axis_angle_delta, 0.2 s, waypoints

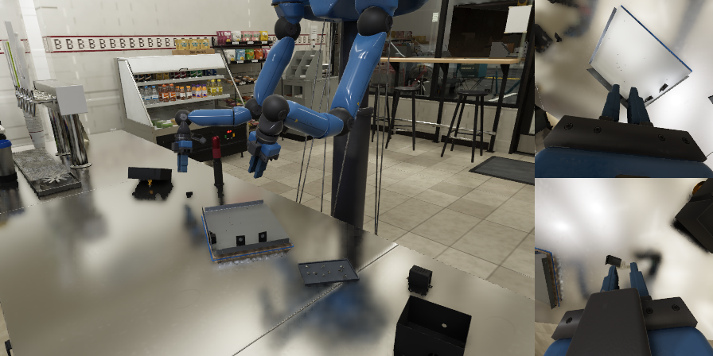R 558 -383 95, 27 23 -94, -8 -96 -26, 24. L 583 160 228, 2 -41 -91, -2 91 -41, 18. Base. Camera 1242 989 597, -61 -71 -35, -76 66 -3

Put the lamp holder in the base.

right position: 0.8 1.8 0.4; rotation: 0.19 -0.37 0.91 4.9; gripper: 0.0
left position: 0.1 -2.6 0.5; rotation: -0.98 0.19 0.00 3.8
